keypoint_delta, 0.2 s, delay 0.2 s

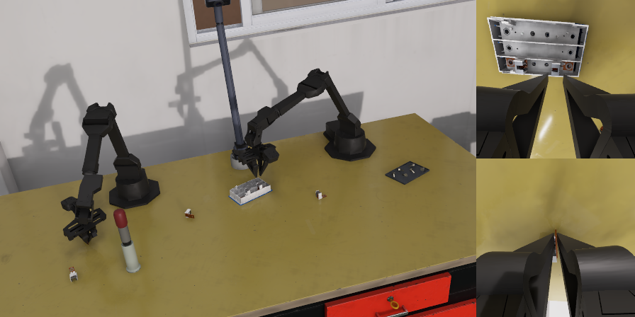R -651 1078 1430, -27 93 25, -67 0 -75, 3. L -24 1008 1663, -2 100 0, 83 1 56, 18. Camera 1095, -5 49 87, 99 10 0

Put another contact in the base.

R500495500497500498503501504 L500500500504500503496500497
